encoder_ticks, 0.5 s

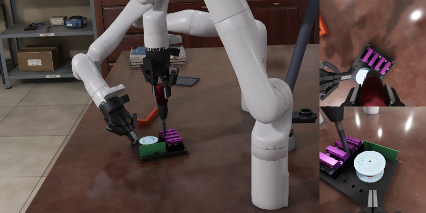R joints -5 78 -52 64 7 75 113, 475 -7 799, -59 49 -64, 64 77 0, 0. L joints 26 25 -25 97 9 59 -111, 365 17 968, -2 -5 -100, -84 54 -1, 37. Camera 175 1571 1524, 12 -92 -36, -99 -10 -7
1997,2940,1462,2773,2125,2897,3332,0,2343,2329,1761,3154,2150,2722,789,37

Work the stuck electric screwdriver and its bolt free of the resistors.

1996,2931,1461,2779,2124,2896,3327,0,2336,2327,1758,3156,2143,2721,797,28
